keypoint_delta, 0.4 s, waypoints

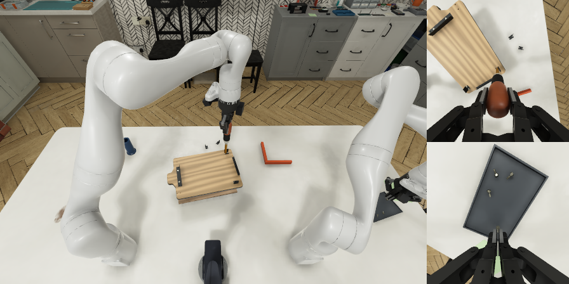R 753 776 342, 0 100 0, -68 0 74, 2. L 55 552 536, 1 100 0, 35 0 94, 34. Camera 1581, 0 77 63, 100 0 0

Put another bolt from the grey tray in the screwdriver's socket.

R500500500497500503503500497 L500502499489499471512499534
